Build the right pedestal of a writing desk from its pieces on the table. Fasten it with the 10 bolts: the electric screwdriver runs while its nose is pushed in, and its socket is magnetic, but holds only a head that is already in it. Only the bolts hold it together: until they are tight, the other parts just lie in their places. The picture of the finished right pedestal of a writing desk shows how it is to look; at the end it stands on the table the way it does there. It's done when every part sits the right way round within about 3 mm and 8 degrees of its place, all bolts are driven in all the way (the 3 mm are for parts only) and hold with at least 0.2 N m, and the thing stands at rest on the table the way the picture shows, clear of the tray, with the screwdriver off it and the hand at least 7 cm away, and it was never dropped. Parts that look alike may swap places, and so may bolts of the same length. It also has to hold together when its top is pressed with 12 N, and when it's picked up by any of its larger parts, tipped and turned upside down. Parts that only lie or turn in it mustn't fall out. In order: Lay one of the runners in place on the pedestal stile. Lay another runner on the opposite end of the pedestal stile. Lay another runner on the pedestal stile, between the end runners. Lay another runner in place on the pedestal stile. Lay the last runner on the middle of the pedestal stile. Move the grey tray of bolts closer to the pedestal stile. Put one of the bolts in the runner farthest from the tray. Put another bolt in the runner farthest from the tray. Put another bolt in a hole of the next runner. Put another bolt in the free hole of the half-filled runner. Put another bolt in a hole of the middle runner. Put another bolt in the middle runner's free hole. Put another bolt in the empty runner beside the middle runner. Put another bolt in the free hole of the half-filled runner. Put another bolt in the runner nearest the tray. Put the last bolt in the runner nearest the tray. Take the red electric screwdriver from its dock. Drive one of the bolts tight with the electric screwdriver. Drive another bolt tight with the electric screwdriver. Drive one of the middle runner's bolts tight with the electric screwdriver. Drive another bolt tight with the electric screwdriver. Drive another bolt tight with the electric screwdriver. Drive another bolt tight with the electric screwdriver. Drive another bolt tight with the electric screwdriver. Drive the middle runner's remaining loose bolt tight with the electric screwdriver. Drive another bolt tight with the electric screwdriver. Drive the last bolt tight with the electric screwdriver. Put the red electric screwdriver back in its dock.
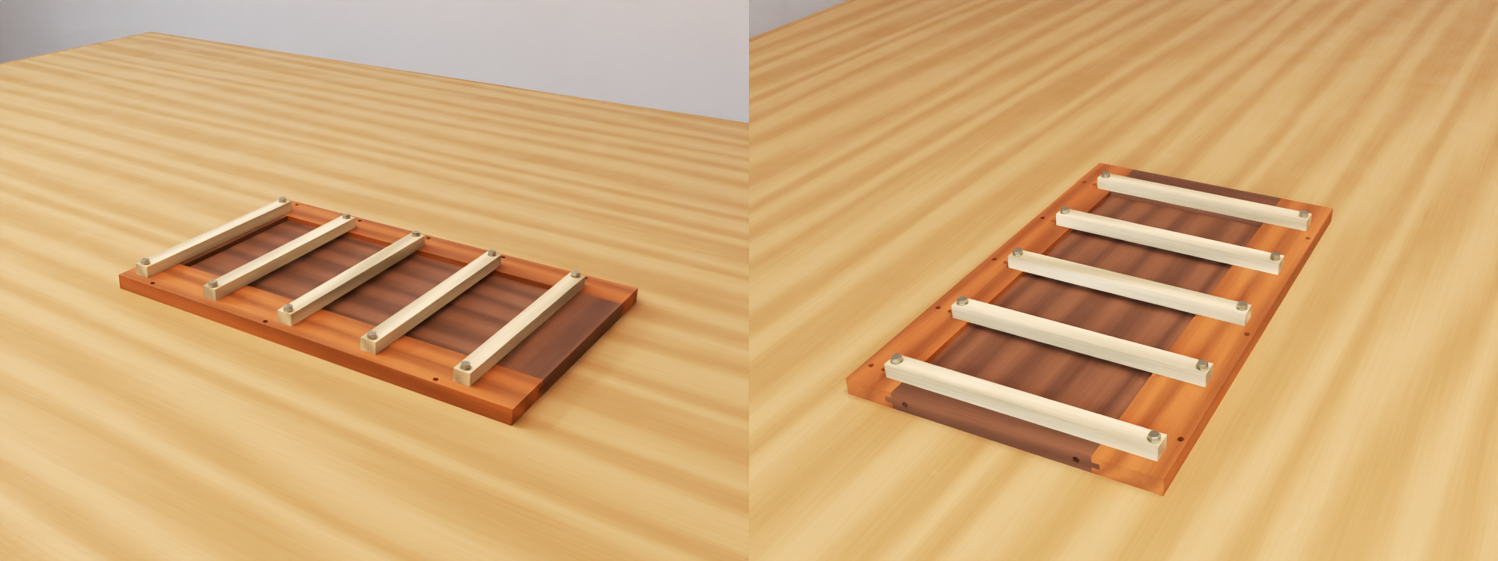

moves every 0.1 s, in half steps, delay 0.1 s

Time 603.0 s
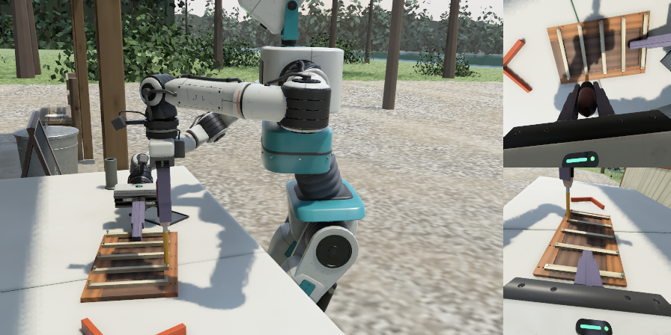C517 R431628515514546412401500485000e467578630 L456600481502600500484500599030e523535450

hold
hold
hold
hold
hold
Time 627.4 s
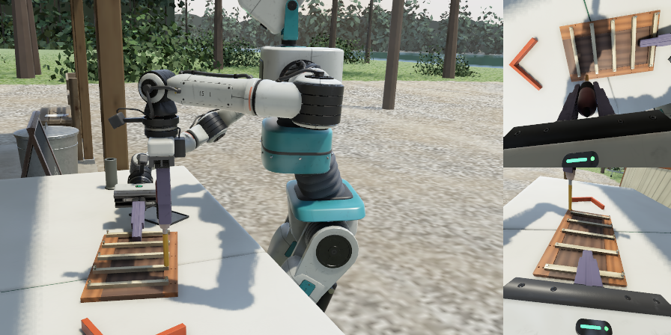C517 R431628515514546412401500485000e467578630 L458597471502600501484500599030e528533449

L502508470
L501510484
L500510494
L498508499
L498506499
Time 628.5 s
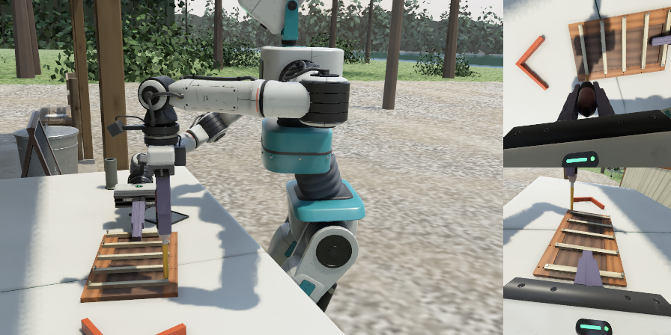C517 R431628515514546412401500485000e467578630 L459600465502600499484501599030e531532449

hold
hold
hold
hold
hold
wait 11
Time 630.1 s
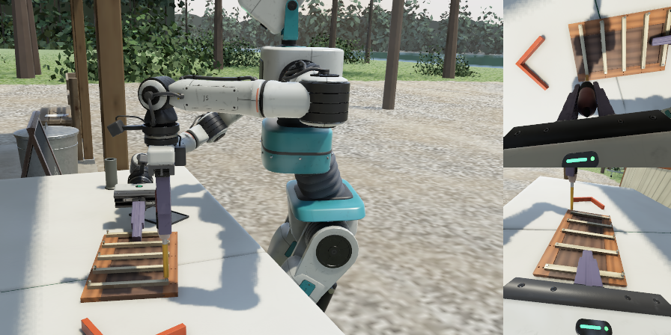C517 R431628515514546412401500485000e467578630 L459600465502600499484501599030e531532449

hold
L499504502
L499504504
L497504503
L495504503
L494504500
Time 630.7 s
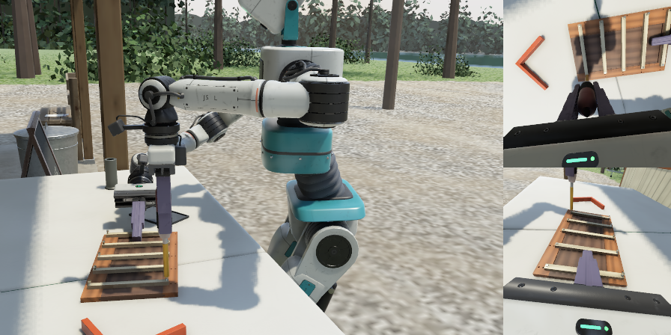C517 R431628515514546412401500485000e467578630 L459600466502600499484502599030e531532449

L495504496
L497504495
hold
L501506498
L500510500
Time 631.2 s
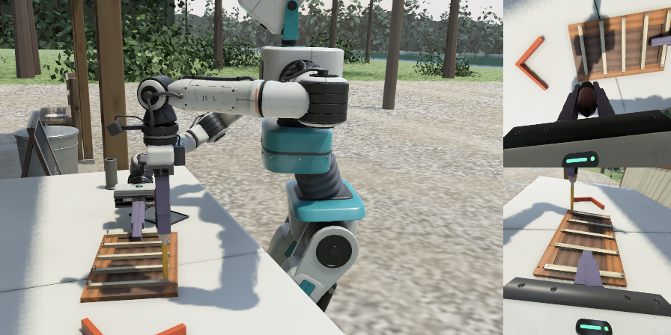C517 R431628515514546412401500485000e467578630 L458600465502600499484501599030e530532449

L500512500
hold
L498510499
hold
L498506501
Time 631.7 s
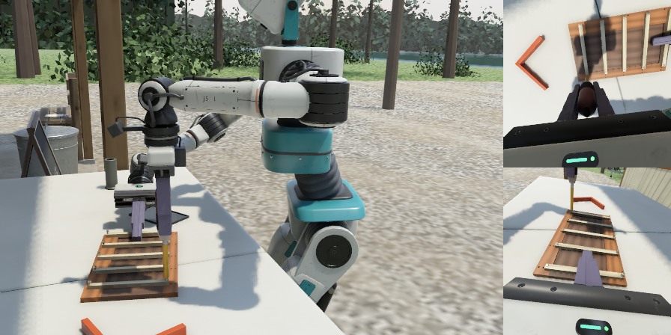C517 R431628515514546412401500485000e467578630 L458600465502600499484501599030e531532449

L498500499
L498498499
hold
hold
hold
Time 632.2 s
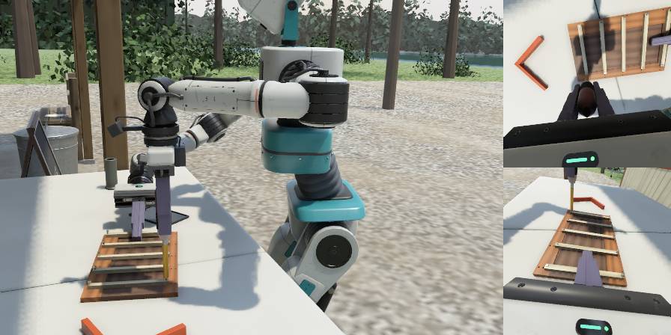C517 R431628515514546412401500485000e467578630 L458600466502600499484501599030e531532449

hold
hold
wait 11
L499502498
L499504498
L498506499
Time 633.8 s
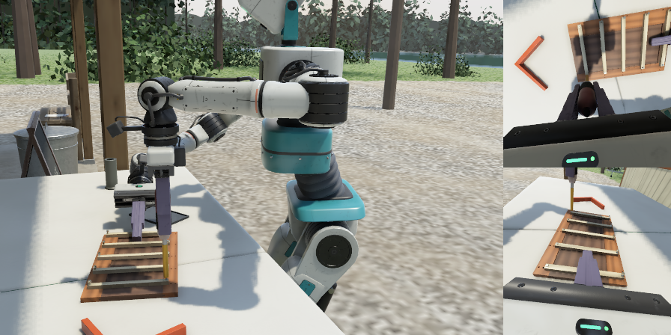C517 R431628515514546412401500485000e467578630 L458600466502600500484501599030e531532449

L498508499
L498510499
hold
L499510498
hold
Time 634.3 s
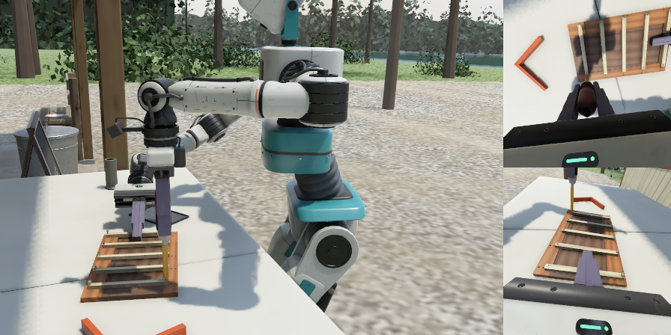C517 R431628515514546412401500485000e467578630 L458601465502600499484501599030e530532449

hold
hold
L501510498
hold
hold
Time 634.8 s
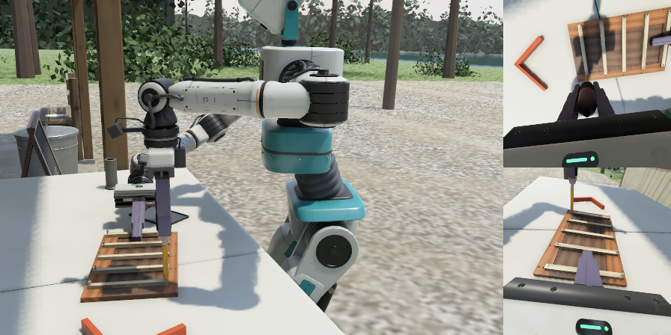C517 R431628515514546412401500485000e467578630 L458601465501600500484501599030e531532449

L498510499
hold
hold
L498510499
hold
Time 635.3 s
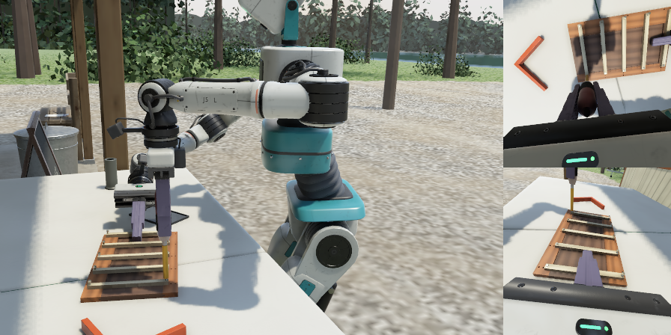C517 R431628515514546412401500485000e467578630 L458601465502600499484501599030e531532449

hold
L498510501
hold
hold
L498510499
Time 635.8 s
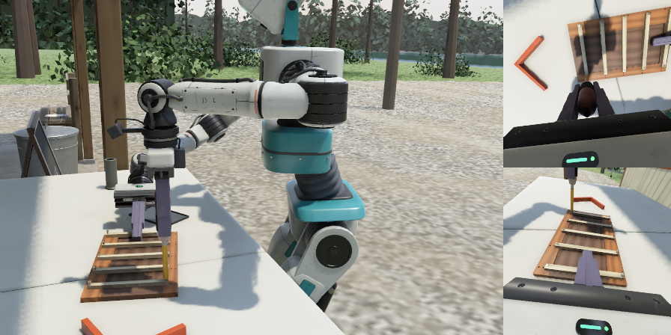C517 R431628515514546412401500485000e467578630 L458601466502600499484501599030e530533449

hold
L498512499
hold
L499510498
hold
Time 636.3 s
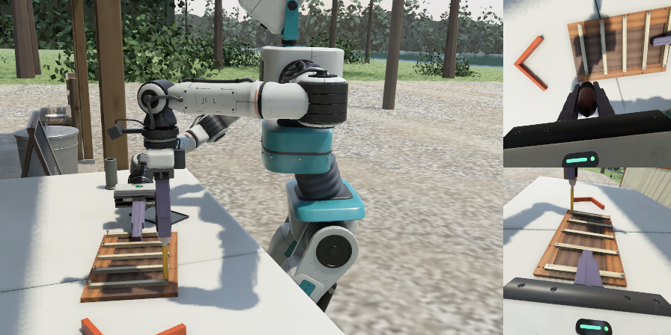C517 R431628515514546412401500485000e467578630 L458601466502600499484501599030e530533449

hold
L500512500
hold
hold
hold
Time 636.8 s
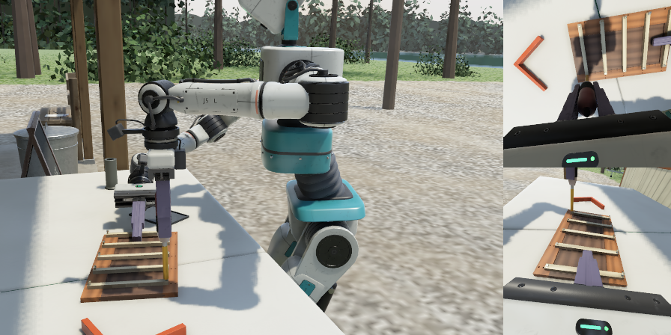C517 R431628515514546412401500485000e467578630 L458602466501600499484501599030e531532449

hold
hold
hold
L498512499
hold
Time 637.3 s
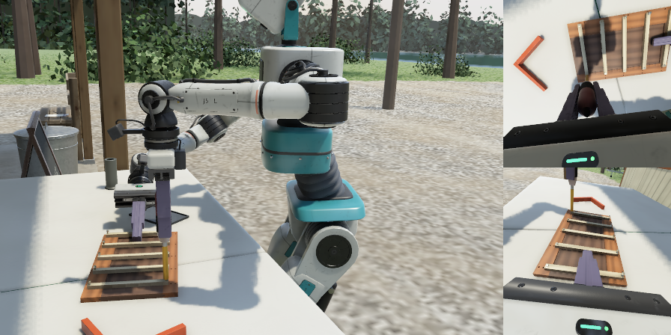C517 R431628515514546412401500485000e467578630 L458602466501600499484501599030e531532449

hold
hold
hold
hold
hold
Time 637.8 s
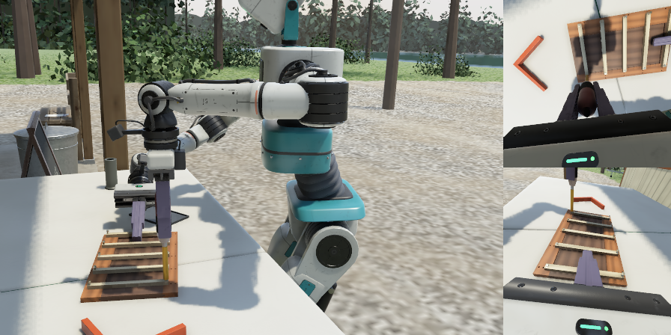C517 R431628515514546412401500485000e467578630 L458602466502600499484501599030e530533449

L498512499
hold
hold
hold
hold
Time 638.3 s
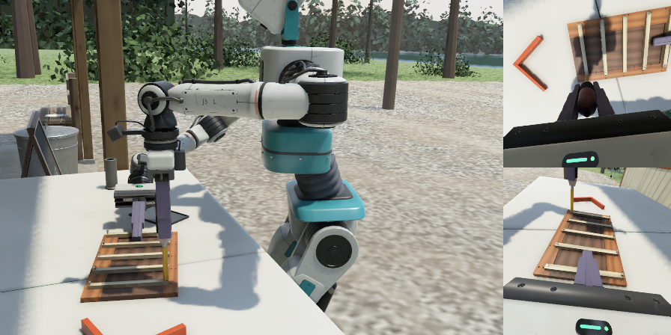C517 R431628515514546412401500485000e467578630 L458602466502600499484501599030e530533449

hold
hold
L498512499
hold
hold
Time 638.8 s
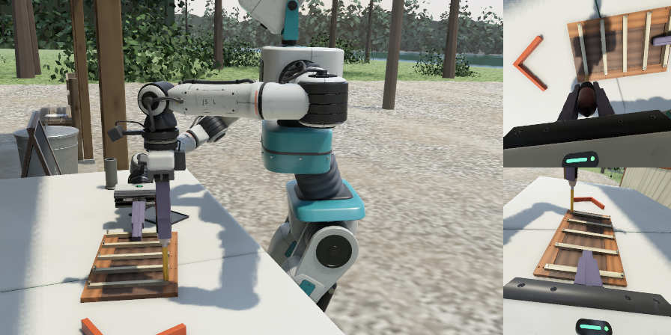C517 R431628515514546412401500485000e467578630 L458602466502600499484501599030e530533449

hold
hold
hold
hold
hold
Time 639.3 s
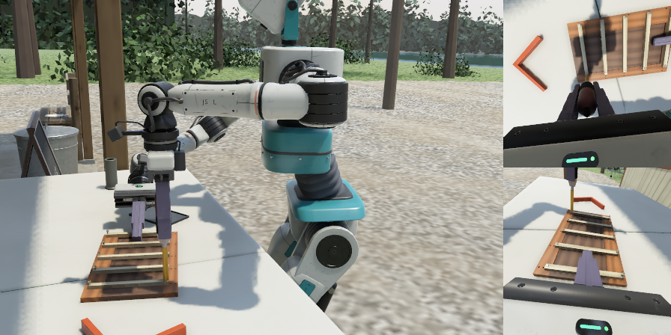C517 R431628515514546412401500485000e467578630 L458602466502600499484501599030e530533449

hold
hold
hold
hold
hold
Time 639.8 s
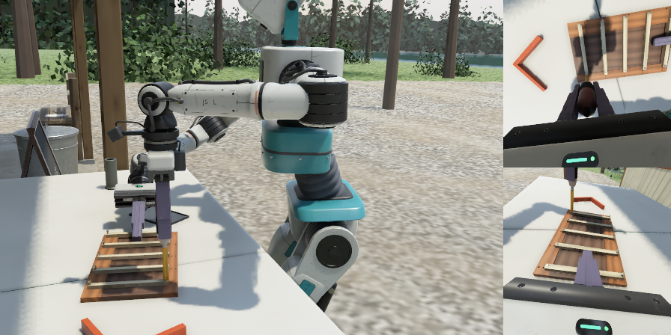C517 R431628515514546412401500485000e467578630 L458602465502600499484501599030e530533449

hold
hold
hold
hold
hold
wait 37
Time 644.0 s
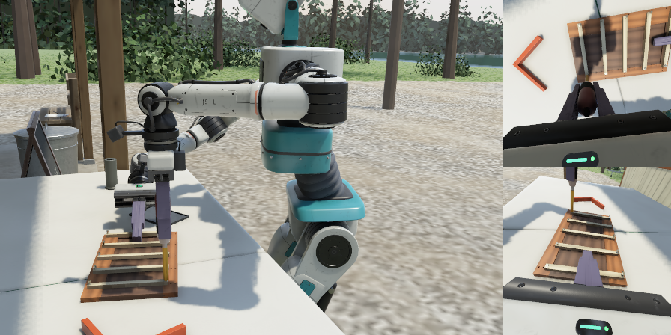C517 R431628515514546412401500485000e467578630 L458602466502600499484501599030e530533449

hold
hold
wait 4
L498508499
L498504499
L498498499
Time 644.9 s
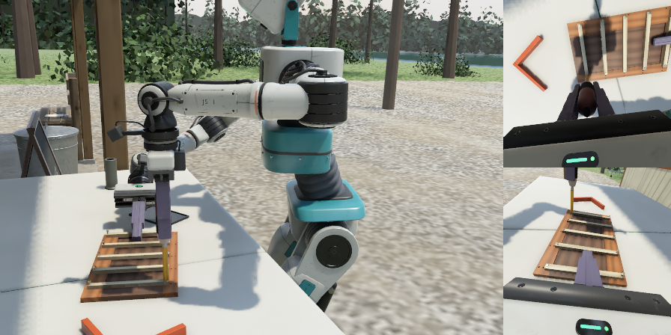C517 R431628515514546412401500485000e467578630 L458602466502600499484501599030e530533449

L499494498
L500488500
L496482499
L488482499
L474488495
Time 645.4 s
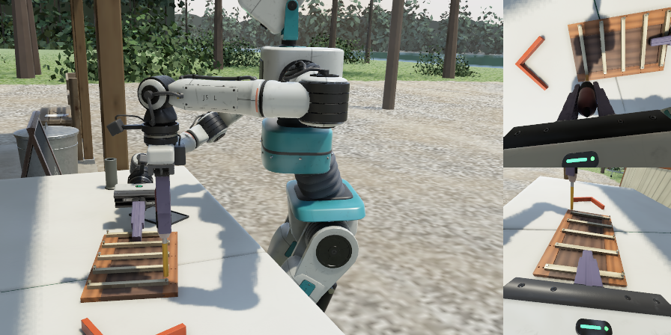C517 R431628515514546412401500485000e467578630 L458599465502600500484501599030e531532449

L459492492
L443494490
L430498489
L423502485
L419502485
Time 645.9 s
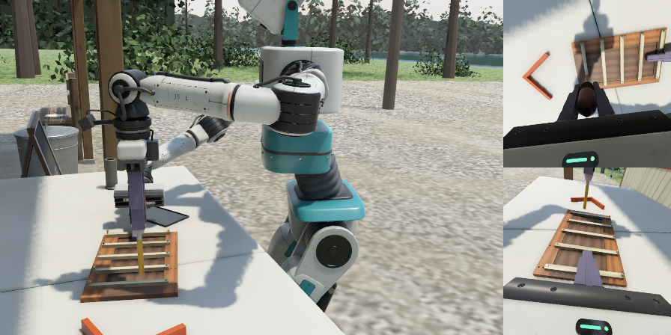C517 R431628515514546412401500485000e467578630 L444597463502600500484500599030e518536451

L419500485
L423500486
L435502488499500502500
L449506490e457498521
Re502502499 L465508492
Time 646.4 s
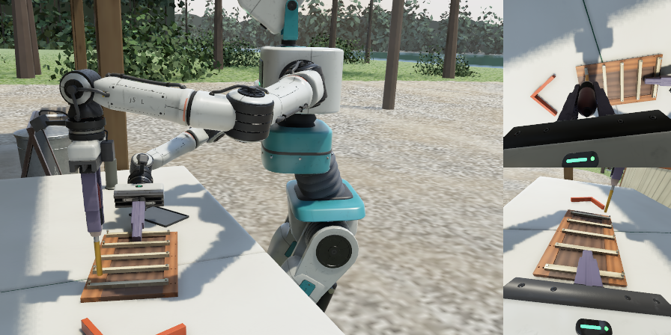C517 R431628515514546412401500485000e467578630 L425597460502600500484500599030e499541457

L480510496e486500506
L490510497
L495506496
L500508500
L500506500
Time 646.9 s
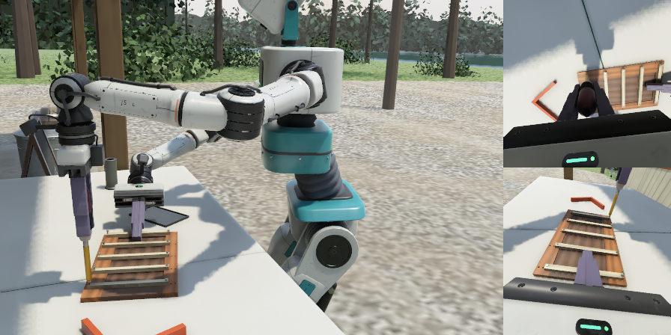C517 R431628515514546412401500485000e467578630 L421599459502600500484500599030e494541459

hold
L498504499
hold
hold
hold
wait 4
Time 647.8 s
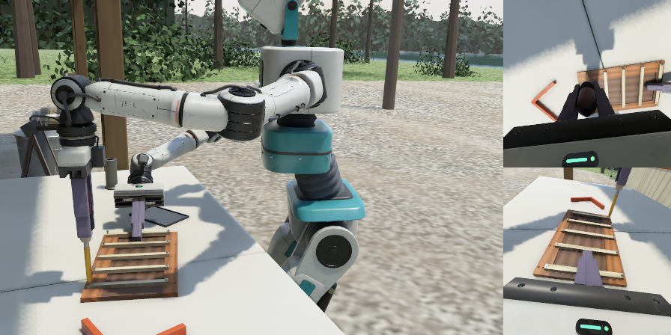C517 R431628515514546412401500485000e467578630 L421600460501600500484501599030e495541459

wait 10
L497502497
L497502495
L499502496
L501502498
L499502502
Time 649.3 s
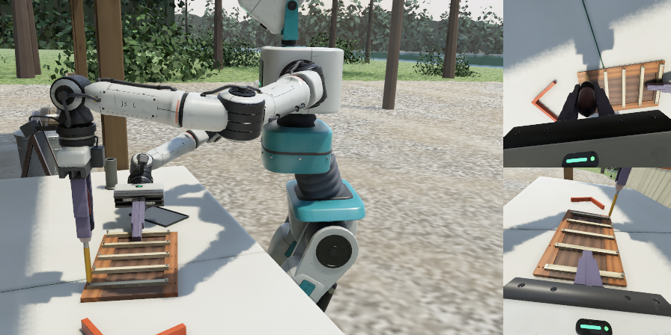C517 R431628515514546412401500485000e467578630 L421600459501600500484500599030e495541459

L497502503
L495502503
hold
L494502498
L495502495
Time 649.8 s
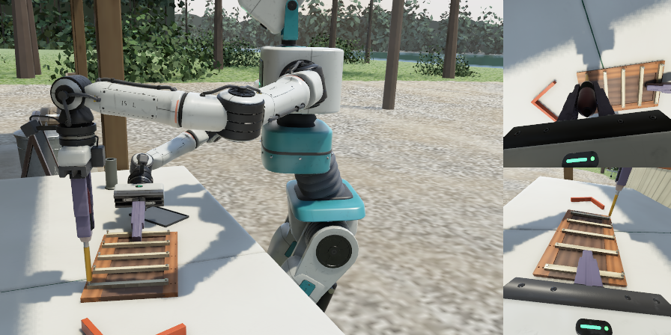C517 R431628515514546412401500485000e467578630 L421600460502600500484501599030e494541459

L499502496
L501502498
L501506498
L498512499
L498512499
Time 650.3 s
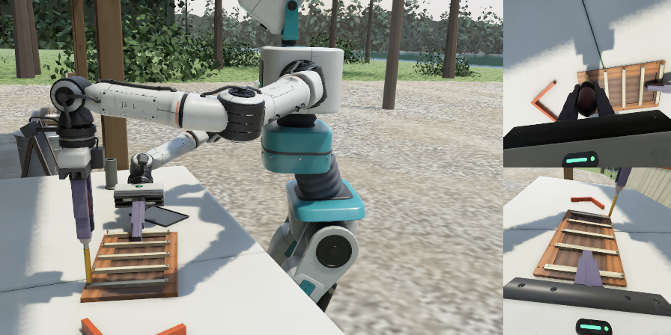C517 R431628515514546412401500485000e467578630 L421600459501600500484500599030e495541459

hold
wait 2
L498506499
L498500499
L498498499
hold
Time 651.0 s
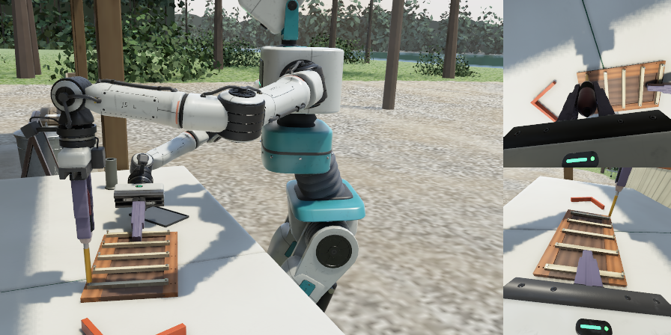C517 R431628515514546412401500485000e467578630 L421600460501600500484501599030e495541459

hold
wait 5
L496504499
L498508499
L499510498
L499512498
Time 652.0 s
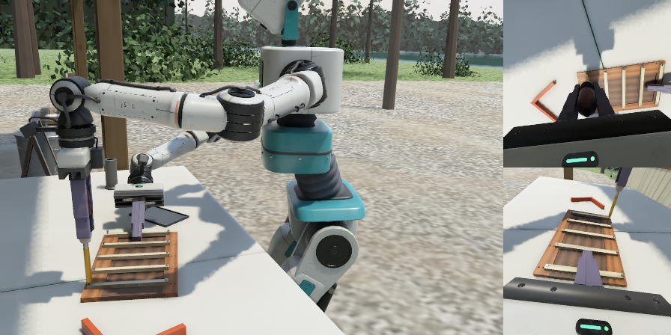C517 R431628515514546412401500485000e467578630 L421600459502600500484501599030e494541459

L499514498
L498514499
hold
L498514499
hold
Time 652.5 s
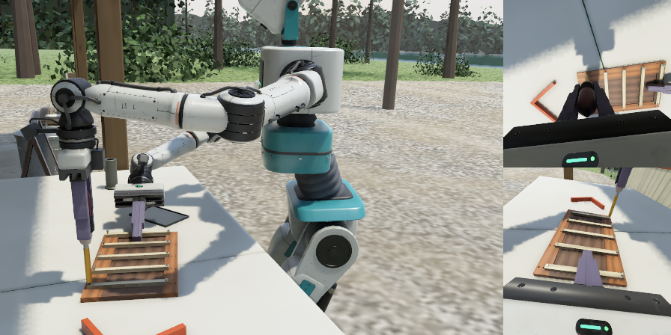C517 R431628515514546412401500485000e467578630 L421601460501600500484501599030e494541459

hold
hold
hold
hold
hold
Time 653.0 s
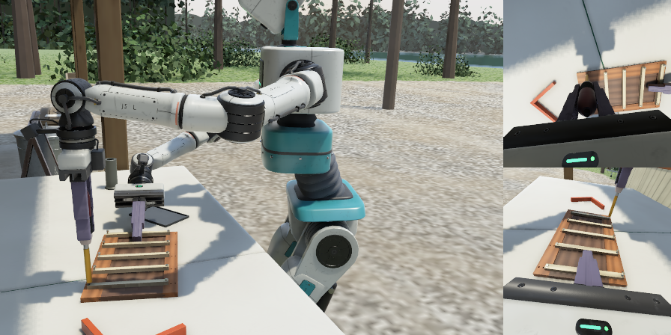C517 R431628515514546412401500485000e467578630 L421601460501600499484501599030e494541459

hold
hold
hold
L498514499
hold
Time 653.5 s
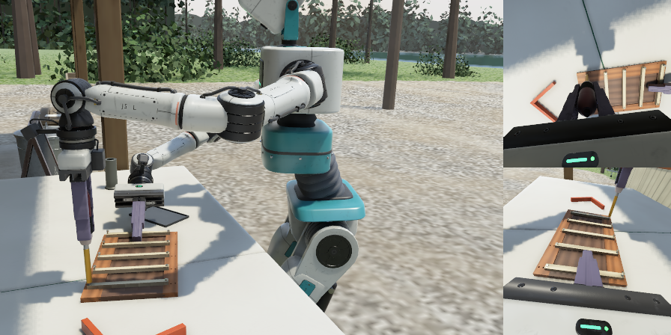C517 R431628515514546412401500485000e467578630 L421601460502600499484501599030e494541459

hold
L499512498
hold
hold
hold
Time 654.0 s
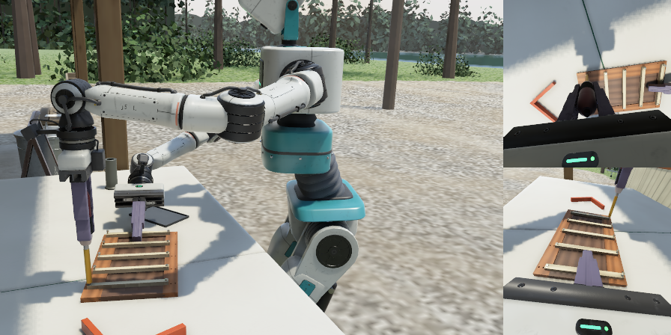C517 R431628515514546412401500485000e467578630 L421601459501600500484501599030e495542459

L498514499
hold
hold
hold
hold
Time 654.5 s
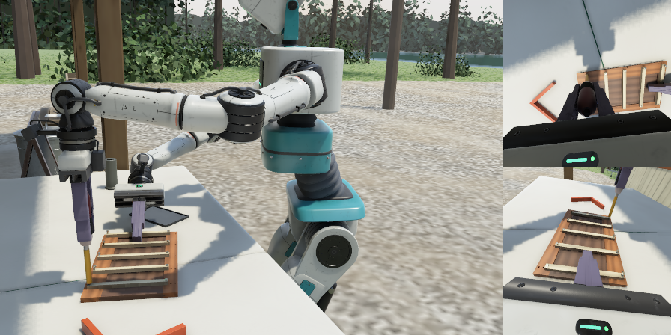C517 R431628515514546412401500485000e467578630 L421602460501600499484501599030e495542459

L498514499
hold
hold
hold
L498514499
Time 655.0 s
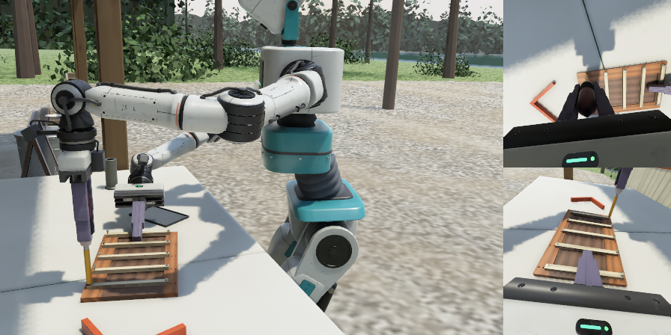C517 R431628515514546412401500485000e467578630 L421602460501600499484501599030e495542459

hold
hold
L499514498
hold
hold
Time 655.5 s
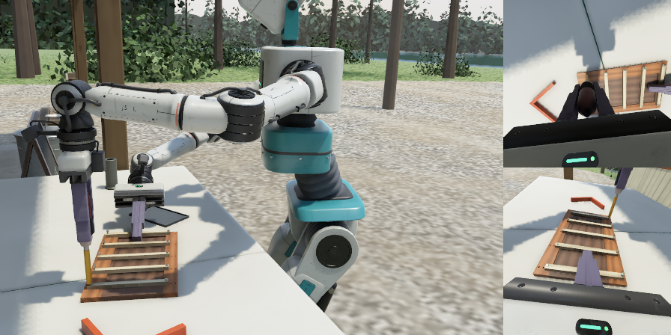C517 R431628515514546412401500485000e467578630 L421602460502600499484501599030e495542459

L498514499
hold
hold
hold
L498514499
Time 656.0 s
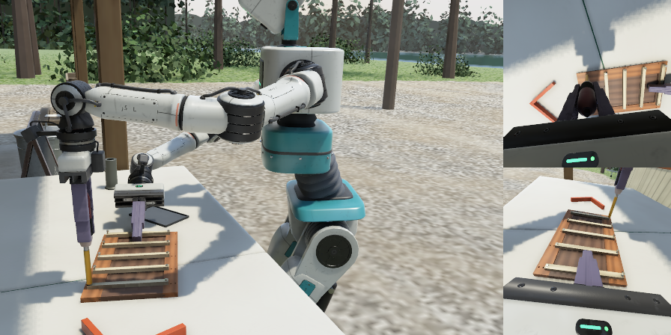C517 R431628515514546412401500485000e467578630 L421602460502600499484501599030e495542459

hold
hold
L498514499
hold
hold
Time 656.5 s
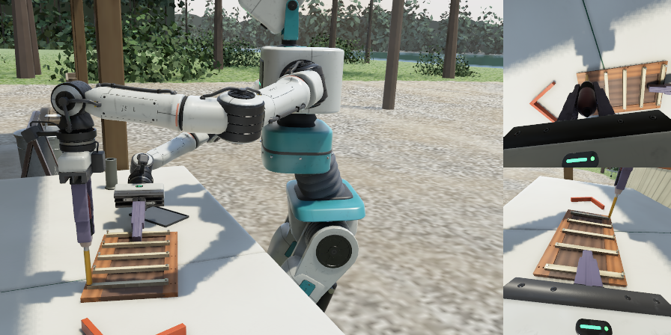C517 R431628515514546412401500485000e467578630 L421602460502600499484501599030e495542459

L499514498
hold
hold
hold
L498514499
